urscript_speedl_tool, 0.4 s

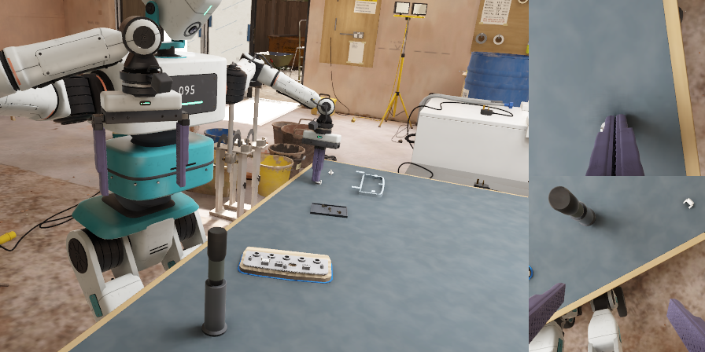R -202 302 796, 0 100 0, -89 0 -46, 128. L 221 544 1589, -6 99 -12, -91 0 42, 1. Base. Camera 566, 2 33 95, 100 -6 0

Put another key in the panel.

speedl(in_tool([0.000, 0.000, 0.000, 0.00, 0.00, 0.00]), a=5) # right
rq_move(0) # right
speedl(in_tool([0.004, 0.000, -0.027, 0.00, 0.00, 0.00]), a=5) # left
rq_move(255) # left
set_base([0.000, 0.000, 0.000])
